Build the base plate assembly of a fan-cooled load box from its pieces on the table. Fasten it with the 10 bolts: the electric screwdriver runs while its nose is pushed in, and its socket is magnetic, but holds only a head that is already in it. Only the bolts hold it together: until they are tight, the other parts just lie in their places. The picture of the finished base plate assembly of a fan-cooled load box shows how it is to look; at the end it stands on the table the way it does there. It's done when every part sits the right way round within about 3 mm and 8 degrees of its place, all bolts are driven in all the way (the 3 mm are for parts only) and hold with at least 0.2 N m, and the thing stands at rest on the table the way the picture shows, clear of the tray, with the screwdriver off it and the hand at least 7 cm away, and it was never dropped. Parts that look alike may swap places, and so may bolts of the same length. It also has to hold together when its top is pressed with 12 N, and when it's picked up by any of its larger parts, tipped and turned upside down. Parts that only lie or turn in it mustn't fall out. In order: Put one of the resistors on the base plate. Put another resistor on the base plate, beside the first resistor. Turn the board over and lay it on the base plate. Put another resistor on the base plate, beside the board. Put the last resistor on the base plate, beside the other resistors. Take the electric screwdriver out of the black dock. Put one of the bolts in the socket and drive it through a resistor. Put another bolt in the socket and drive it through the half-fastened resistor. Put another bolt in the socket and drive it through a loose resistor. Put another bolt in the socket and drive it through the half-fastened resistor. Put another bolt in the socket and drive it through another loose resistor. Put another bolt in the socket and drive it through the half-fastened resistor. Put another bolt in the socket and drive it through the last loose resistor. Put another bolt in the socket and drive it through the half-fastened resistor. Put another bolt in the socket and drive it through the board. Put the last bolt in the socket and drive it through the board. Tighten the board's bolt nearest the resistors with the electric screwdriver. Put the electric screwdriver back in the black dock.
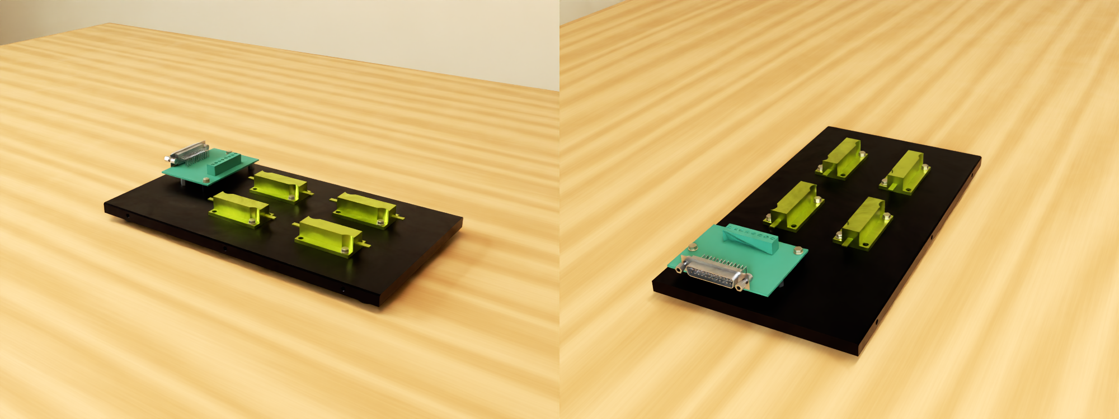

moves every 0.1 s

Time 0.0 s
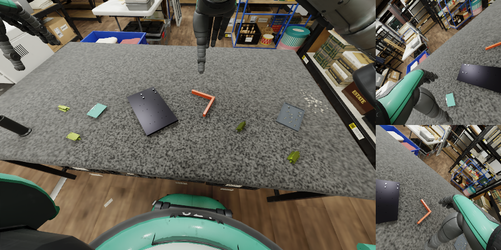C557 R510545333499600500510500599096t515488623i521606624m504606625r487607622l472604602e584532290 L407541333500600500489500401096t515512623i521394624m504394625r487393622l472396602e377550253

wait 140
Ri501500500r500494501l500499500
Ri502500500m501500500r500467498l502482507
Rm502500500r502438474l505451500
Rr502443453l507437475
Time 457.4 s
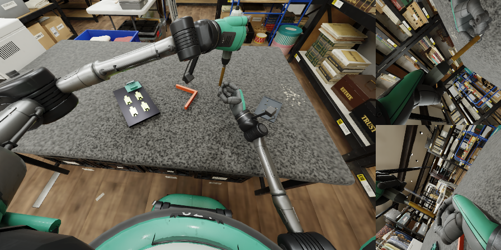C557 R529587348411474538541497591000t517541606i519553608m507545563r490543556l478541551e567603224 L532545363517508598403483518000t535436603i520461566m505462567r490467563l479469561e422549297

Rt501504497
hold
Lm500493491
hold
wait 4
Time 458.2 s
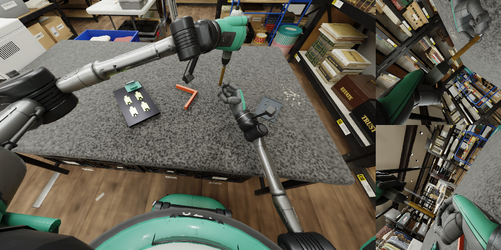C557 R529587348411474538541497591000t517541606i519553607m507545563r490543556l478541551e567603224 L532545363517508598403483518000t535436603i520461566m505462567r491467563l479469561e422549297

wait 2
R500500500t500503498i500497498
Rt500501499i500499499 Lr499493489
Rt500499500i500501500
Rt500498500i500502500
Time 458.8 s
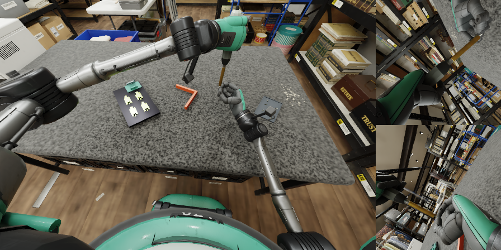C557 R529587348411474538541497591000t517540606i519554607m507545563r490543556l478541551e567603224 L532545363517508598403483518000t535436603i520461566m505462567r491467563l479469561e422549297

Rt500497500i500503500
Rm500499503r500499502l500500501
Rt500497500i499503500m500499506r500497504l501497503 Lm500493491
R500500499t500497500i499504500r500498506l501498505
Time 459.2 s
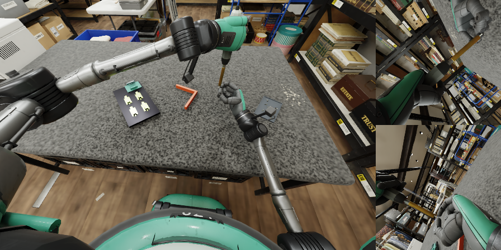C557 R529587348411474538541497591000t517537606i519557607m507544567r490541559l478540553e567603224 L532545363517508598403482518000t535436603i520461566m505462567r491467563l479469561e422549297

Rm500500506r500499504l500499503
R504500498m500500502r500500502l500500502 L498497499
R509500496m500500502r500500502l500500502e510498496 L495495499
R518502492499500498500m499500502 L486492500
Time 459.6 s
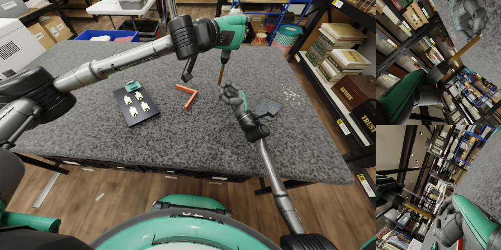C557 R531587347411474538541497591002t517535606i518560607m507544570r490541563l478539557e568603223 L530544363517508598403482518000t535436603i520461566m505462567r491467563l479469561e421548297

R525505490498500496500r500500502 L477491501500499500500
R536508492496500492500t500499500m500500502r500500502l501500502 L464492501500497500500
R543511495495499487500m500500502r500500502 L456495501499495500500
R550514499493499481500m500500502r500500502 L449498502499491500500
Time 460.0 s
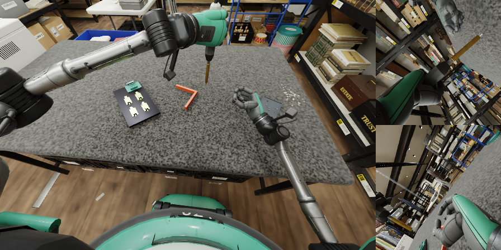C557 R546592344409489539540497592003t517534606i518560607m506543573r490541565l479539559e581600220 L515541364512507599402483514000t535436603i520461566m505462567r491467563l479469561e411546293

R551518502490499478500l500500501 L448501503499488500500e468498480
R550517504489500475500t500502499i500498499 L448504503500487500500
R549515506489500474500t501505498i501496498m500500497r500500497l500500498 L448505503500486500500
R549514506489499473500t501508497i501493497 L446507502500485500500
